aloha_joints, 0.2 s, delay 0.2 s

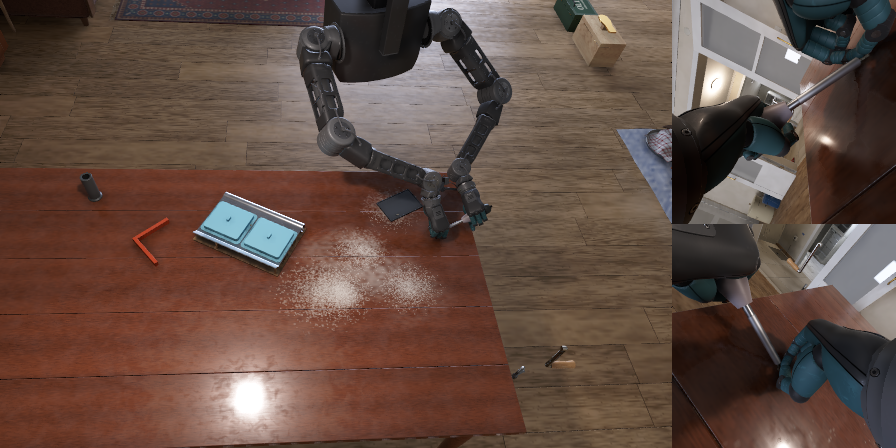R joints 69 10 -103 72 35 -57 82, 596 32 -5, 0 0 -100, 100 7 0, 0, tips 17 41 106, 20 50 107, 6 45 63, -10 43 55. L joints 40 39 -75 91 -30 -50 68, 639 184 26, 61 29 -74, -78 40 -48, 0, tips 36 -62 103, 20 -35 72, 5 -33 71, -9 -30 65. Torso joints 415. Base. Camera 1377 -787 1419, -53 28 -80, 37 93 8
[0.705, 0.679, -1.313, 1.582, -0.524, -0.864, 1.190, 0.00, 0.036, -0.062, 0.103, 0.020, -0.035, 0.072, 0.005, -0.033, 0.071, -0.009, -0.030, 0.065, 1.213, 0.183, -1.806, 1.264, 0.608, -0.990, 1.437, 0.00, 0.017, 0.041, 0.106, 0.020, 0.050, 0.107, 0.006, 0.045, 0.063, -0.010, 0.043, 0.055, 0.415, 0.000, 0.000, 0.000]

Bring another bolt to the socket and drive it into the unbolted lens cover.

[0.706, 0.681, -1.313, 1.586, -0.517, -0.864, 1.187, 0.00, 0.034, -0.064, 0.102, 0.021, -0.044, 0.058, 0.005, -0.044, 0.061, -0.010, -0.040, 0.052, 1.211, 0.182, -1.807, 1.261, 0.609, -0.989, 1.436, 0.00, 0.021, 0.061, 0.091, 0.024, 0.032, 0.093, 0.006, 0.045, 0.063, -0.010, 0.043, 0.055, 0.415, 0.000, 0.000, 0.000]
